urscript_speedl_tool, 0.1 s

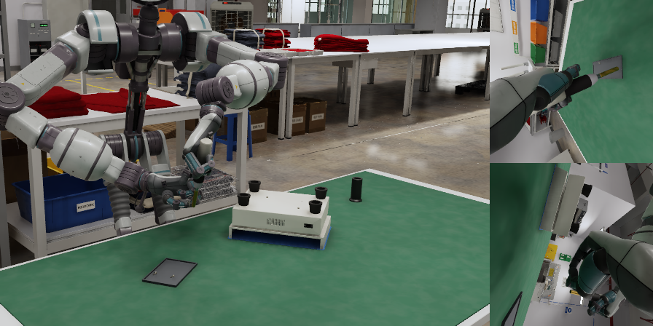R -149 593 1703, 43 18 -89, 89 -22 39, 0, tips 25 50 132, 28 66 135, 9 54 85. L -63 454 1516, 51 74 -44, 82 -25 51, 0, tips 85 -118 98, 31 -51 99, 7 -52 90. Base. Camera 715, 1 26 97, 100 -3 0

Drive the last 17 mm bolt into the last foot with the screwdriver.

speedl(in_tool([-0.009, 0.021, -0.025, -0.30, -0.01, -0.33]), a=5) # right
rq_move(254) # right
set_thumb([0.000, 0.000, 0.000]) # right
set_index([0.000, 0.000, 0.000]) # right
set_middle([0.000, 0.000, 0.000]) # right
speedl(in_tool([0.000, 0.000, 0.000, 0.00, 0.00, 0.00]), a=5) # left
rq_move(255) # left
set_thumb([0.000, 0.000, 0.000]) # left
set_index([0.000, 0.000, 0.000]) # left
set_middle([0.000, 0.000, 0.000]) # left
set_base([0.000, 0.000, 0.00])
